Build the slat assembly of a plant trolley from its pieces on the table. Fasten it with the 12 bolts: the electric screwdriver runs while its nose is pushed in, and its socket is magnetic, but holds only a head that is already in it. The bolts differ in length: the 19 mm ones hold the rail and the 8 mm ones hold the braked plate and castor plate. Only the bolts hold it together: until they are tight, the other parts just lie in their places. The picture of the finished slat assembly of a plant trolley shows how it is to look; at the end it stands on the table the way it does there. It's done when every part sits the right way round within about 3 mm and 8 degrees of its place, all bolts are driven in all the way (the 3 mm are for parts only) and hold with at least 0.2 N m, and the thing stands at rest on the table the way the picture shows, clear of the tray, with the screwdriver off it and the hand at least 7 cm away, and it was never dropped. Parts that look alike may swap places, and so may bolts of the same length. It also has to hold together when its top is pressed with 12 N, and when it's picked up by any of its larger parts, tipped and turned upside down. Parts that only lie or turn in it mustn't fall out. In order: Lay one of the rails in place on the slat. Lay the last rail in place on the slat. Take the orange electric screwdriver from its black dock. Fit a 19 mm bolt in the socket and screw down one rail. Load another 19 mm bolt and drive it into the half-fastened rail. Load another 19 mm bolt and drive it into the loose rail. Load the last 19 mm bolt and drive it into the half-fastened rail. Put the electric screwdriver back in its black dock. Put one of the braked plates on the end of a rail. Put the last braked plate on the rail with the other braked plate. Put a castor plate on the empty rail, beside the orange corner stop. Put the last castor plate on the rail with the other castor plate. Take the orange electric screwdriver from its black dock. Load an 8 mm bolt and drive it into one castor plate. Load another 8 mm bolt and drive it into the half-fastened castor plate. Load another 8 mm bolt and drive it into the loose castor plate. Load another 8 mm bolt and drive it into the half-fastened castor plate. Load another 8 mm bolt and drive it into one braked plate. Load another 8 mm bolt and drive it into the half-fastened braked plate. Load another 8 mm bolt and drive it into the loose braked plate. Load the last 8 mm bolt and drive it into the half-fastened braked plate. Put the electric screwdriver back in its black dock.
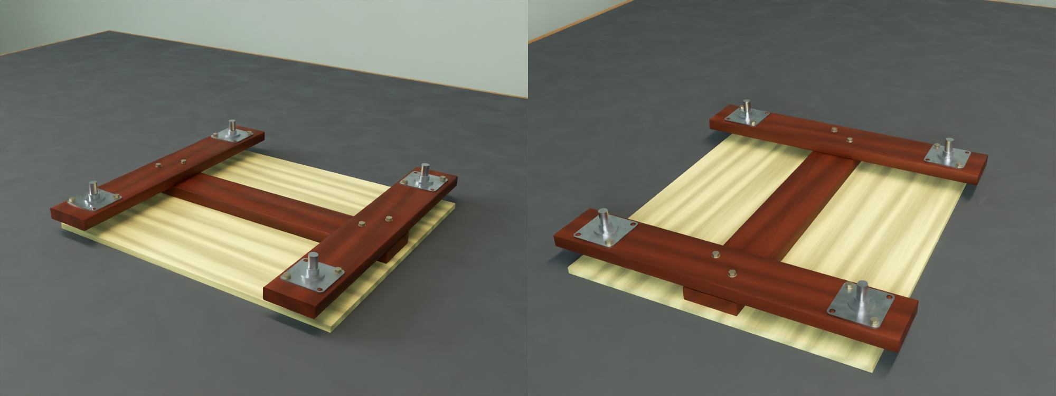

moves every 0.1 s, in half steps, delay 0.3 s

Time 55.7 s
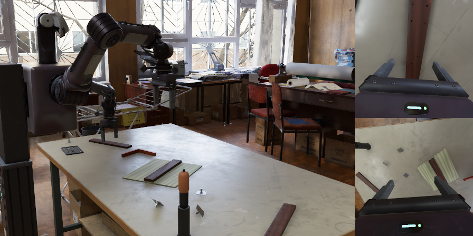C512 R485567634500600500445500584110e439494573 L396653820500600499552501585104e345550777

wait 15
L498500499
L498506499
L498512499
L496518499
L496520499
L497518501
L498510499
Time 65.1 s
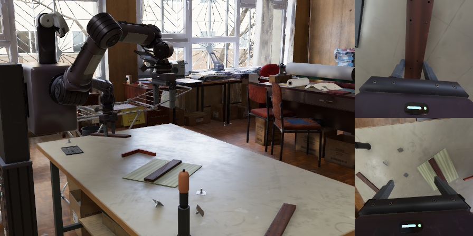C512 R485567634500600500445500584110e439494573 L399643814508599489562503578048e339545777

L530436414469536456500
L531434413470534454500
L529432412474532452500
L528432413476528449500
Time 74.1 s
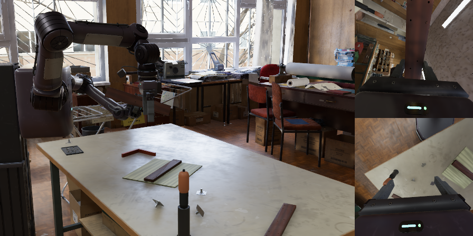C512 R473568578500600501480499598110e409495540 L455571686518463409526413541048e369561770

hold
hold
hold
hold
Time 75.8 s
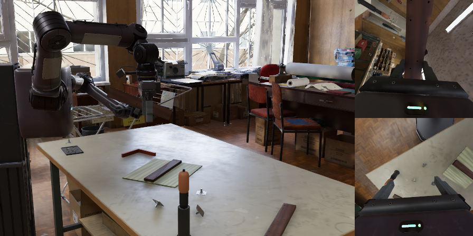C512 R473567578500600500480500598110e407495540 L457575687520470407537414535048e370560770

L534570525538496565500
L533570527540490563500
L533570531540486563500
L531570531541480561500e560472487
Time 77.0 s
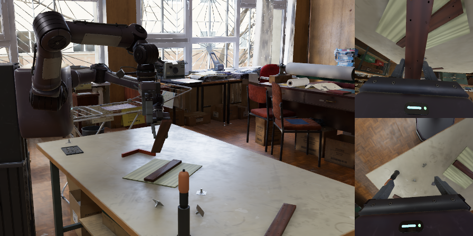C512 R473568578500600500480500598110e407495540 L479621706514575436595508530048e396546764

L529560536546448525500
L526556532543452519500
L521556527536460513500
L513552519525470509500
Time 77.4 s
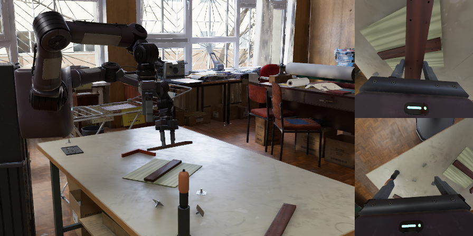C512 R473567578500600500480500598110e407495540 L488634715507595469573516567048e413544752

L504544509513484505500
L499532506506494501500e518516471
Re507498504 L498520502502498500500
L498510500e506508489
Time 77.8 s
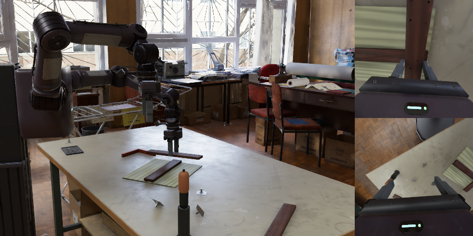C512 R473568578500600500480500598110e407495540 L494646721501600497547502588048e425549738

Re504504509 L496504499
hold
hold
hold
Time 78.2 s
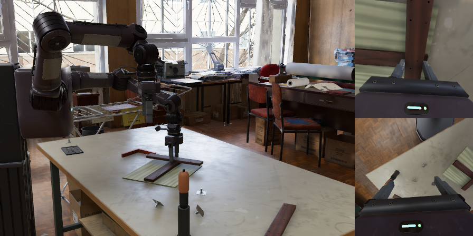C512 R473568578500600500480500598110e407496540 L494652722500600500544500590048e427552735

hold
hold
hold
hold
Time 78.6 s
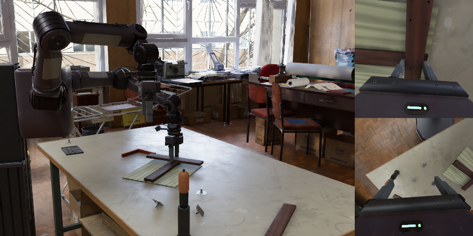C512 R473568578500600500480500598110e407495540 L494652722500600500544500590048e427550735

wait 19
L498498502
L499498504
L501500506
L502502513
L503504517
L504502513
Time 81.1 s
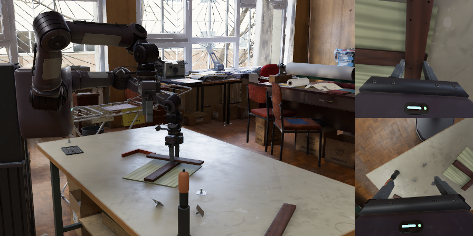C512 R473568578500600500480500598110e407495540 L495652722500600500544500590048e427550735

L500502508
L497504504
L498504502
L500502500
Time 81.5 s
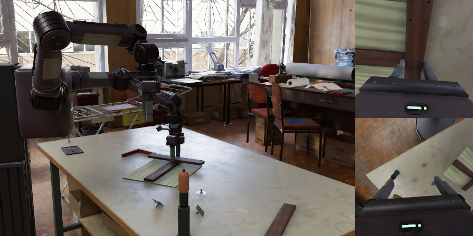C512 R473568578500600500480500598110e407495540 L496653725500600500544500590048e428551734

L500504502
L497504504500500498500
hold
L495504503
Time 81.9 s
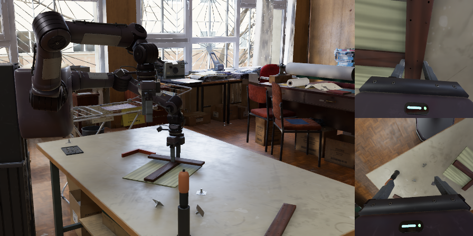C512 R473567578500600500480500598110e407495540 L496654725500600500544500590048e428552733

L494504501
L496504499
L498502498
hold
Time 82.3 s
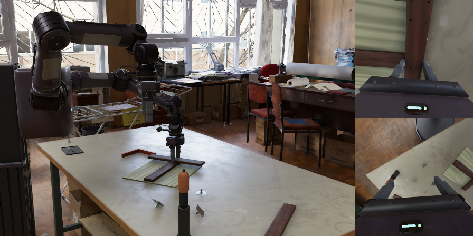C512 R473568578500600500480500598110e407495540 L496654725500600500544500590048e428552733

L502504500
L502504502
L501504504
L500506502
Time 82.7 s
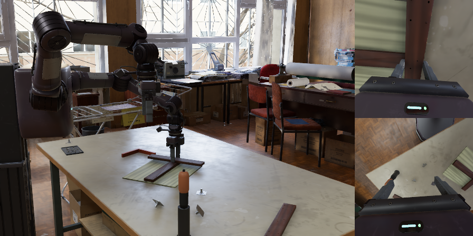C512 R473567578500600500480500598110e407495540 L496654725500600500544500590048e428552733

L498508502
hold
L498506502
hold
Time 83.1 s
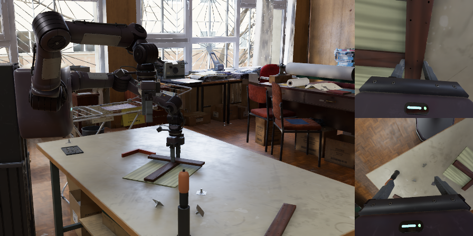C512 R473568578500600500480500598110e407495540 L496654725500600500544500590048e428553733

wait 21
L498506502500500500521
hold
hold
hold
hold
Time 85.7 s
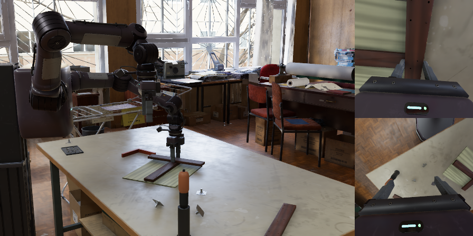C512 R473567578500600500480500598110e407495540 L496654725500600500544500590048e428553733

hold
hold
hold
hold
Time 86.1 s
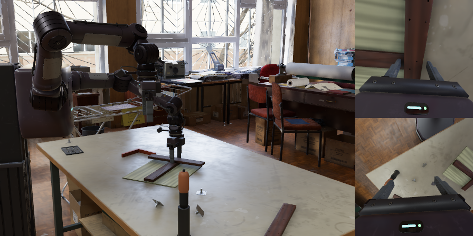C512 R473568578500600500480500598110e407495540 L496655725500600500544500590069e428553733

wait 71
L498498500
L498494500
L496486499
L496472501
L498458502
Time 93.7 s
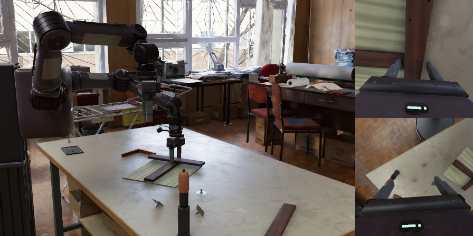C512 R473568578500600500480500598110e407495540 L496655725500600500544500590069e428553733

L498450502
L498448502
L498458502
L496472499
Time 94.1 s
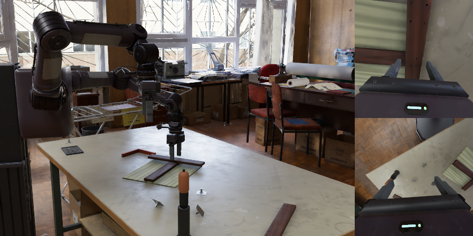C512 R473568578500600500480500598110e407495540 L496649725500600500544500590069e428550735

L496486499
hold
hold
hold
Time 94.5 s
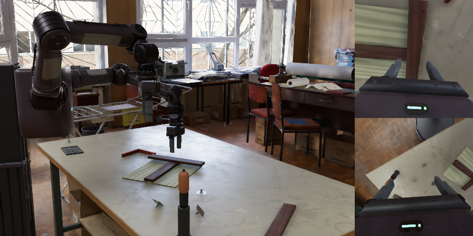C512 R473568578500600500480500598110e407495540 L496640725500600500544500590069e426545736

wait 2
B500499500
B502495499
B506489498
L498498498 B509482496
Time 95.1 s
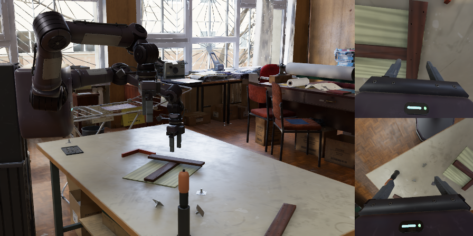C512 R473568578500600500480500598110e407495540 L496640725500600500544500590069e426545736

B512476495
B515470494
B518464493
B521460492
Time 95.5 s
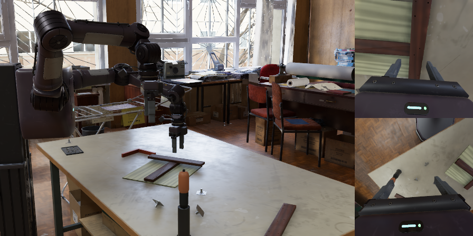C512 R476567573500600500481500598110e410495535 L500640719500600500545500590069e430545732

B523455491
B525450489
B527446489
B528444489
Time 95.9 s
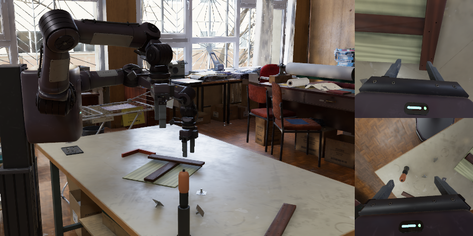C512 R486567555500600500484500599110e418495521 L514640701500600500547500588069e443545716

B529441488
B530439487
B531438487
B531438487
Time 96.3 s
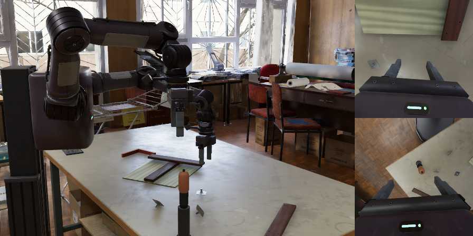C512 R498568532500600500487500599110e430495497 L530640677500600500549500587069e461545692

B531438487
B531438488
B530440488
B529442488
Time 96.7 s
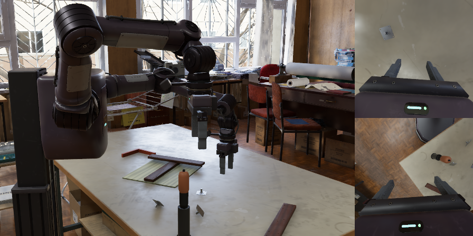C512 R514568498500600500491500600110e443495470 L553640641500600500553500585069e482545664

B527445489
B526449490
B524453490
B521457491
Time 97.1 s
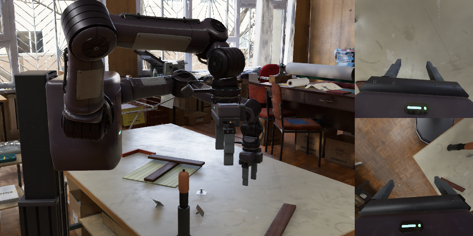C512 R527568468500600500495500600110e455495442 L571640610500600500556500583069e502545635

B519462492
B517467493
B514473495
B510479496
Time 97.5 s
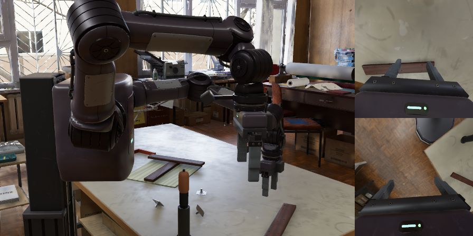C512 R536568444500600500498500600110e463495420 L584640585500600500559500581069e516545611

B507486497
B504492498
hold
hold
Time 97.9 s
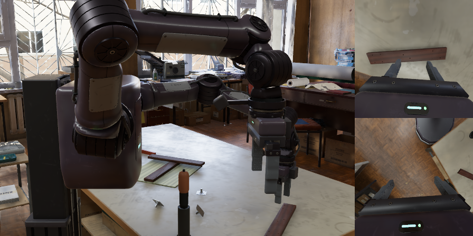C512 R540568432500600501499499600110e468495407 L591640573500600500560500580069e524545597

hold
hold
hold
hold
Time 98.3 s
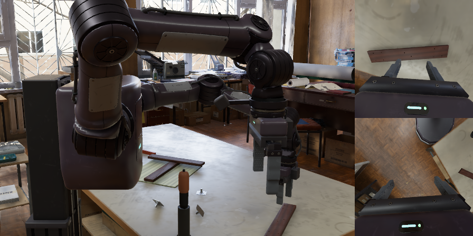C512 R541567431500600500500500600110e469495405 L592640571500600500560500580069e525545595

hold
hold
hold
hold
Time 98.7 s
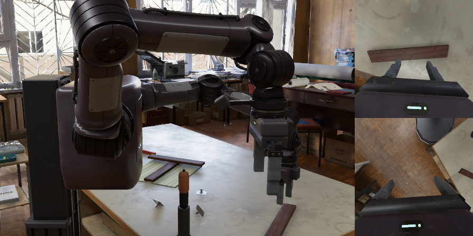C512 R541568430500600500500500600110e469495405 L592640570500600500560500580069e525545595

hold
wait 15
L496500500500504500536
L496504500500512500500
L494508498500526500500
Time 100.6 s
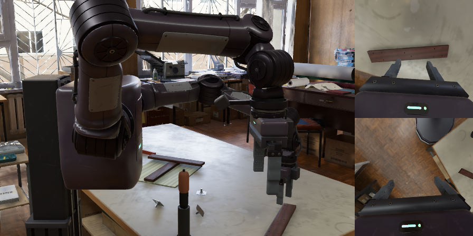C512 R541568430500600500500500600110e469495405 L592640570500600500560500580069e525545595

L494514494500546500500
L494518490500564500500
L492524490500578500500
L490524490500586498500
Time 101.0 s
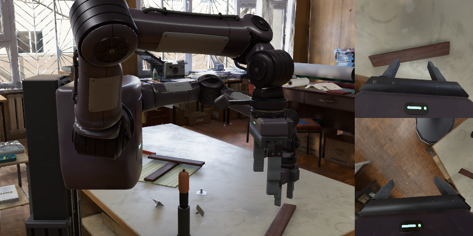C512 R541568431500600500500500600110e469495405 L591642570500600500572500570083e526545595

L490524490500588498500e504508490
Re508498504 L490524490500586500500e504518490
L492524492500578500500
L492520492500566500500e504518492
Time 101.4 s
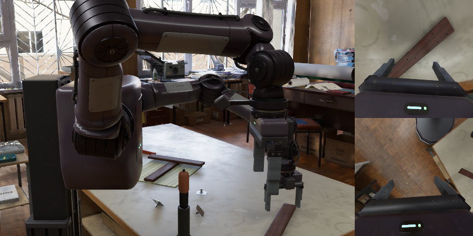C512 R541568430500600500500500600110e469495405 L590647567500600500599500515105e526545593

L496508494498546500500
L494508498500526500500
L498502500500512498500
hold
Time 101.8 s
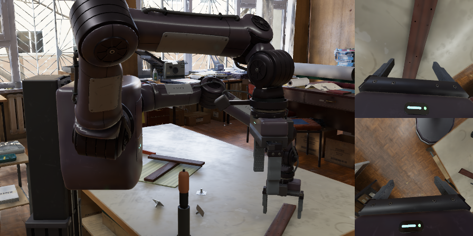C512 R541568430500600500500500600110e469495405 L589652565500600500592500461105e527547592

L498498502
hold
hold
hold
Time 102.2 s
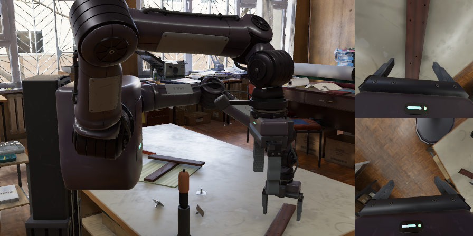C512 R541568430500600500500500600110e469495405 L588653565501600500588500453105e527548592

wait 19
L498504502
L498512504
L498520506
L498524506
L498520504
L498512504
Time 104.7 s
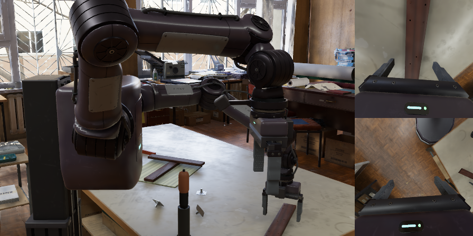C512 R541568430500600500500500600110e469495405 L588654565500600500588500453105e527549591

L498504502
hold
L496500500
hold
